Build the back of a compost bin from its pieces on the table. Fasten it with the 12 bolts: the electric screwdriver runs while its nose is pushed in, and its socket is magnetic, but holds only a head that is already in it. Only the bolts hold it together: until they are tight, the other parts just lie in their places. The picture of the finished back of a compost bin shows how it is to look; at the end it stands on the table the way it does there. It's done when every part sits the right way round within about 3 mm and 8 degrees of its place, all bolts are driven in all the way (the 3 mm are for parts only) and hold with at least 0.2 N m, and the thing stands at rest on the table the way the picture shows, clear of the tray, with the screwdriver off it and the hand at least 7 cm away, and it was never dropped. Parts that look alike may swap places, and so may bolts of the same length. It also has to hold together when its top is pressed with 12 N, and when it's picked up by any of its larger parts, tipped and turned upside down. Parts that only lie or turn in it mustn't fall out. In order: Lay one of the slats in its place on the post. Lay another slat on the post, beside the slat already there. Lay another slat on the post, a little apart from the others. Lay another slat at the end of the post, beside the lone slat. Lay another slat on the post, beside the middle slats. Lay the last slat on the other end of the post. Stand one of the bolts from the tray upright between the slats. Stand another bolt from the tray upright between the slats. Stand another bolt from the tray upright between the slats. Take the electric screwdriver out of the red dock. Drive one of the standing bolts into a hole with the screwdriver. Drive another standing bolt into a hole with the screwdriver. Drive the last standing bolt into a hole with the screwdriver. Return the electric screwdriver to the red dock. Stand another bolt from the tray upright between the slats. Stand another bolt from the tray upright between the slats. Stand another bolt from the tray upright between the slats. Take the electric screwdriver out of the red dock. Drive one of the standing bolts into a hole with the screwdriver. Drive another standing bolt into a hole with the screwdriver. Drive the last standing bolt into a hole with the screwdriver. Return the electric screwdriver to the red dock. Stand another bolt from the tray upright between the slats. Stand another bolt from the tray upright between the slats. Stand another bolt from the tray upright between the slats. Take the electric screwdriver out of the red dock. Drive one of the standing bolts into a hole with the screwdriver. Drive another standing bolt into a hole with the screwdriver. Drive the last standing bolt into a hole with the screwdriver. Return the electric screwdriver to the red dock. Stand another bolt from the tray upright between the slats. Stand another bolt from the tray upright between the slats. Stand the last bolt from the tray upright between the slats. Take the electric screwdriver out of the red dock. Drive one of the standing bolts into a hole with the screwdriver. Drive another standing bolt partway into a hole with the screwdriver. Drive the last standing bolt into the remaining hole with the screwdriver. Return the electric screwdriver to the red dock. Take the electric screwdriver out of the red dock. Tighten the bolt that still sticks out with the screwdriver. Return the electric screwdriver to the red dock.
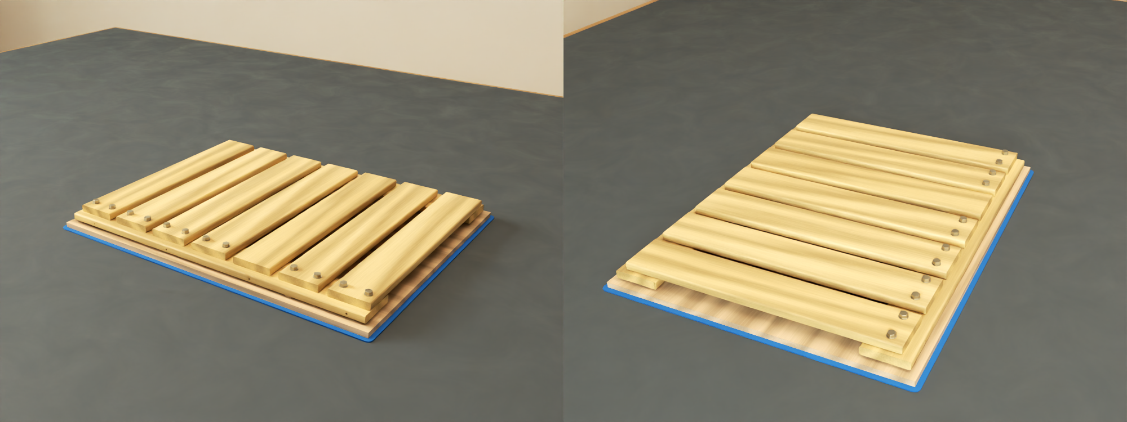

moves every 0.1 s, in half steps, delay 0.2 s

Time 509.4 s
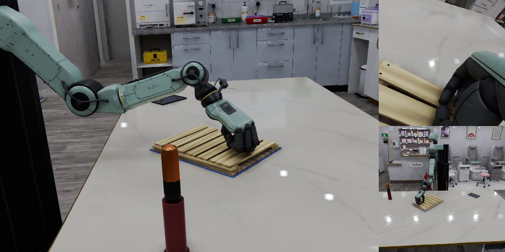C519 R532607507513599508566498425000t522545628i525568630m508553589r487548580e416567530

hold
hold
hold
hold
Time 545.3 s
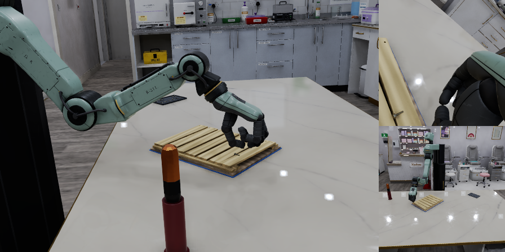C519 R531597488502600493599497490000t522545629i524568631m508552589r487549580e421571507

R500502510504466502500
R499500508506466501500
R499500508504466499500
R500502510503466500500
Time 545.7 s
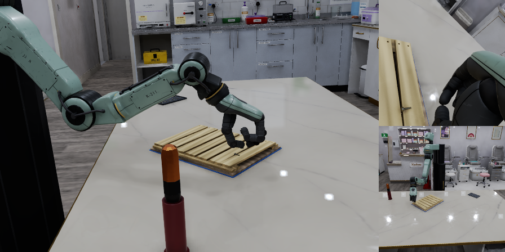C519 R531598490503600496599498516000t522545629i524568631m508552589r487549580e422569504

R500504510504466502500
R500504510504466502500
R500504510504468502500
R498508511504468502500
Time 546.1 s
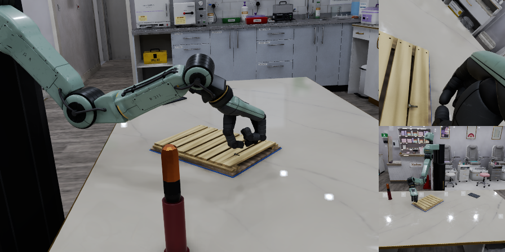C519 R531598492503600499591498542000t522545629i524568631m508552589r487549580e425566500

R498508511503466500500
R498510511503468500500
R500508510504474502500
R499510506502482503500
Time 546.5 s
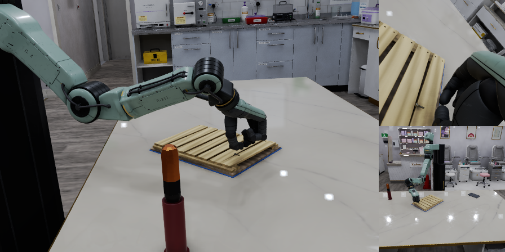C519 R530600495502600502577497563000t522545629i524568631m508552589r487549580e430561497

R500514503501490502500
R501512502500496500500
R500504500
hold
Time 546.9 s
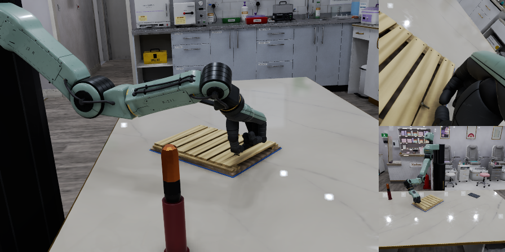C519 R530603496501600503571497570000t522545629i524568631m508552589r487549580e432558496

hold
R500500500
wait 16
R500500500500498500500
R497504502500492500500
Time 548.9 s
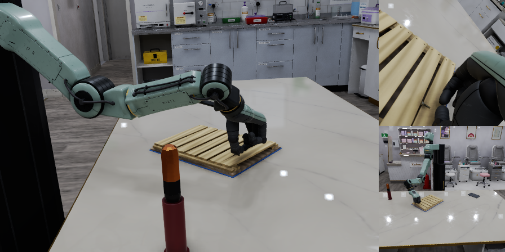C519 R530603496501600503571498570000t522545629i524568631m508552589r487549580e432559496

R492508506500488500500
R488508507500484500500
R489508508500484500500
R492508506500488500500
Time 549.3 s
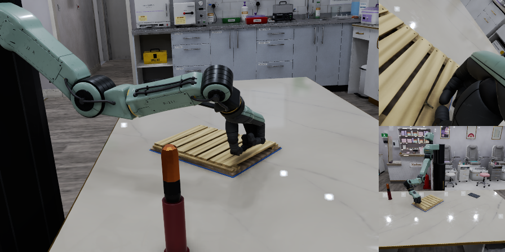C519 R529605497501600503564498576000t522545629i524568631m508552589r487549580e432558496

R492508503500492500500
hold
R498502501
hold
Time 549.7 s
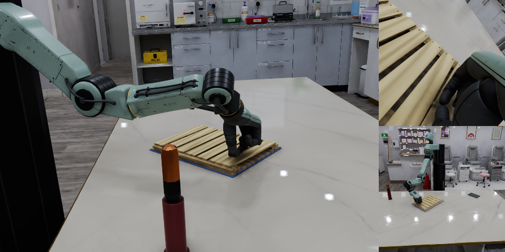C519 R527606497501600503559497580000t522545629i524568631m508552589r487549580e433558496

R500502500
hold
hold
hold
hold
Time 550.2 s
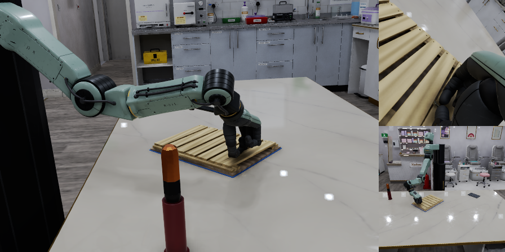C519 R527606498501600503559498580000t522545629i524568631m508552589r487549580e433558496

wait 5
R500504500
R500508500
hold
hold
hold
